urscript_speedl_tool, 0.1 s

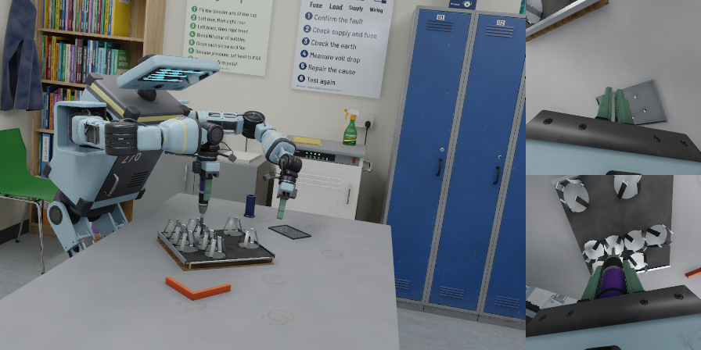R -146 461 1856, 1 100 0, 44 0 -90, 33. L 128 578 2125, -10 92 -38, -5 37 93, 7. Base. Camera 649, 2 20 98, 99 -11 0

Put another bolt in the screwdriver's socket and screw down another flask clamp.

speedl(in_tool([0.003, 0.002, 0.002, -0.02, 0.03, 0.00]), a=5) # right
rq_move(255) # right
speedl(in_tool([-0.163, 0.024, 0.013, -0.73, -0.14, 0.85]), a=5) # left
rq_move(235) # left
set_base([0.000, 0.000, 0.00])
